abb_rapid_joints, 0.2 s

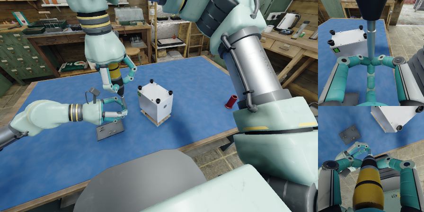R joints 120 11 -86 93 -104 123 1, 417 5 355, 2 -3 -100, -76 -65 1, 31, tips 0 -29 134, 21 9 133, -15 9 131. L joints 68 49 -70 124 -89 40 -94, 425 5 223, 8 -92 -37, -85 -26 46, 0, tips 0 7 133, 7 -4 134, -5 -3 132. Torso joints 293. Base. Head -19 47. Camera 102 -24 568, 65 -22 -73, -32 -95 0
T_ROB_R: MoveAbsJ [119.8,11.4,-86.0,92.5,-103.9,123.4,0.8], vmax, fine, tool0;
T_ROB_R: g_MoveTo 30.7;
T_ROB_R: Set_thumb [0.0,-29.4,134.1];
T_ROB_R: Set_index [21.1,9.3,133.3];
T_ROB_R: Set_middle [-15.1,9.0,131.1];
T_ROB_L: MoveAbsJ [68.2,48.9,-70.3,123.9,-88.8,40.3,-94.1], vmax, fine, tool0;
T_ROB_L: g_MoveTo 0.0;
T_ROB_L: Set_thumb [0.0,7.5,133.3];
T_ROB_L: Set_index [7.2,-4.1,133.9];
T_ROB_L: Set_middle [-5.0,-2.9,132.5];
Set_torso [293.1];
Set_base [0.0,0.0,0.0];
Set_head [-18.8,46.6];

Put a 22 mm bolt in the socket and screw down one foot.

T_ROB_R: MoveAbsJ [119.5,11.1,-85.5,92.2,-104.5,124.5,12.0], vmax, fine, tool0;
T_ROB_R: g_MoveTo 15.6;
T_ROB_R: Set_thumb [0.0,-14.4,126.0];
T_ROB_R: Set_index [1.0,-3.7,116.5];
T_ROB_R: Set_middle [1.9,0.6,117.1];
T_ROB_L: MoveAbsJ [68.3,48.9,-70.3,124.0,-88.8,40.3,-94.0], vmax, fine, tool0;
T_ROB_L: Set_thumb [0.0,-2.8,125.0];
T_ROB_L: Set_index [-3.9,5.5,123.5];
T_ROB_L: Set_middle [8.0,4.7,121.0];
Set_base [0.0,0.2,0.0];
Set_head [-18.6,46.6];
